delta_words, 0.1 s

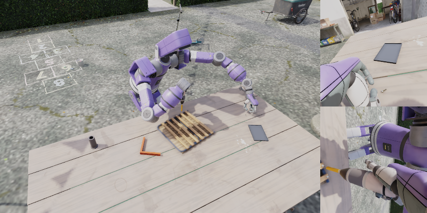R 189 855 1187, 65 63 42, -66 20 73, 0, tips 72 92 78, 21 34 81, 5 36 71, -12 43 47. L 666 1035 1158, -23 95 -20, -65 0 76, 4, tips 18 -33 106, 18 -61 108, 6 -43 74, -10 -40 66. Base. Camera 1063, -1 64 76, 100 1 0

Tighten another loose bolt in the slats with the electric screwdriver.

R left 3 down 5 near 3 tipaway 0t493503502i500498494m501501493r499503499 L right 0t500500500i500500500m500500500r500500500
